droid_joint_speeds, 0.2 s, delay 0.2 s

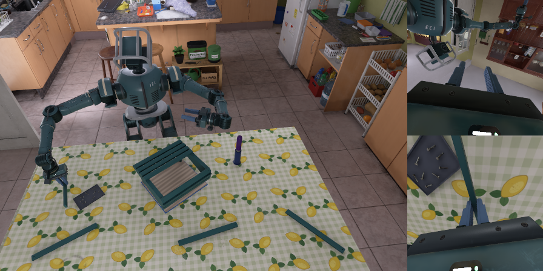R joints 79 77 -90 73 -82 79 -10, 432 -544 66, 1 12 -99, 7 -99 -12, 10. L joints 87 38 -70 55 -6 107 103, 483 171 418, -54 -84 6, 84 -54 3, 44. Torso joints 335. Base. Camera 1522 -50 1283, -69 21 -70, 31 95 -2

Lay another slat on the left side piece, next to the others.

[-0.01, 0.01, 0.19, 0.41, 0.39, 0.01, 0.11, 1.00, 0.41, -0.17, -0.20, 0.25, -0.87, -0.17, -0.36, 0.60, -0.001, 0.000, 0.000, 0.00]
